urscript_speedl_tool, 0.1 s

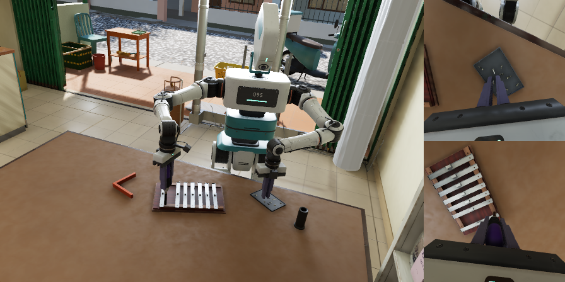R -118 810 1132, 0 100 -1, -48 -1 -88, 31. L 336 912 1243, 0 100 0, 98 0 21, 10. Base. Camera 1703, 4 46 89, 100 -9 0

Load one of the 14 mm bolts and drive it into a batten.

speedl(in_tool([0.001, -0.006, 0.021, 0.00, 0.00, 0.00]), a=5) # right
rq_move(214) # right
speedl(in_tool([0.000, 0.000, 0.000, 0.00, 0.00, 0.00]), a=5) # left
rq_move(235) # left
set_base([0.000, 0.000, 0.00])
